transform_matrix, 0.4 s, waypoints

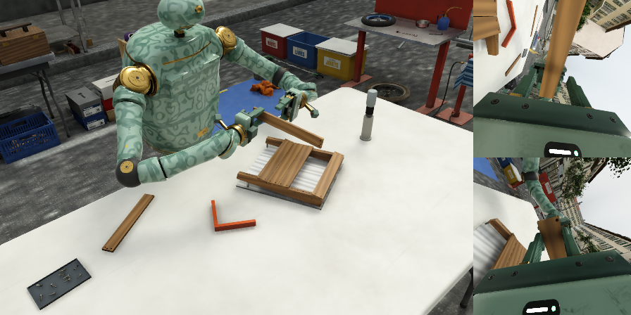R 449 -14 241, -1 100 0, 18 0 98, 38. L 493 33 232, 0 -100 0, 18 0 98, 60. Base. Camera 1123 -991 893, -52 64 -57, 80 59 -6
right matrix: -0.984 0.177 -0.008 0.449 -0.008 0.000 1.000 -0.014 0.177 0.984 0.001 0.241; gripper: 0.038
left matrix: 0.983 0.182 -0.002 0.493 -0.001 -0.001 -1.000 0.033 -0.182 0.983 -0.001 0.232; gripper: 0.060
base: 0.000 0.000 0.000

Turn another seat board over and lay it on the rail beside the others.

right matrix: -0.984 0.180 -0.008 0.449 -0.007 0.004 1.000 -0.014 0.180 0.984 -0.003 0.241; gripper: 0.028
left matrix: 0.983 0.183 -0.002 0.493 -0.002 0.001 -1.000 0.025 -0.183 0.983 0.002 0.233; gripper: 0.050
